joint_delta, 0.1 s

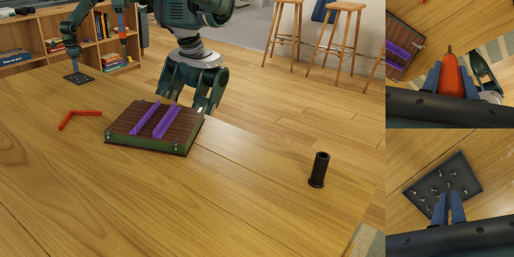R joints 53 85 -78 106 -101 67 44, 351 -446 49, 0 0 -100, -36 -93 0, 7. L joints 111 7 -87 101 -69 92 -127, 333 -52 322, 0 0 -100, -67 -74 0, 30. Torso joints 387. Base. Camera 1159 1033 661, -65 -55 -52, -65 76 0

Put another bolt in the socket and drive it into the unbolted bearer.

R485488492485489478501501 L501500501500501501500471 B500500500
